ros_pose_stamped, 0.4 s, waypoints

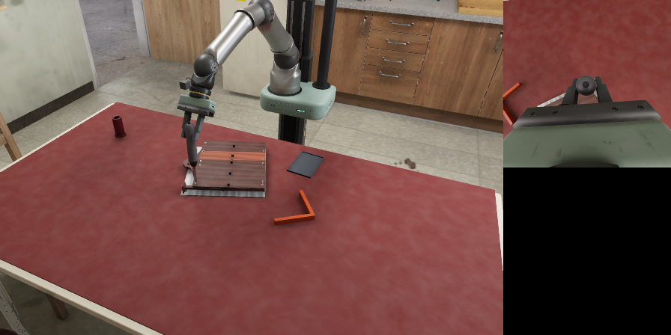R 800 -59 984, 58 0 -82, 0 -100 0, 31. Base. Camera 1690 539 1616, -75 -32 -58, -40 92 0
pose: {position: {x: 0.8004, y: -0.0589, z: 0.9841}, orientation: {x: -0.953, y: 0.001, z: -0.302, w: 0.000}}
gripper: {position: 0.0308}
base: {forward: 0.0000, left: 0.0000, turn_left: 0.000}

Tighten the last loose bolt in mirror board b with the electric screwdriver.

pose: {position: {x: 0.8007, y: -0.0589, z: 0.9869}, orientation: {x: -0.953, y: 0.001, z: -0.303, w: 0.000}}
gripper: {position: 0.0003}
base: {forward: 0.0000, left: 0.0002, turn_left: 0.000}
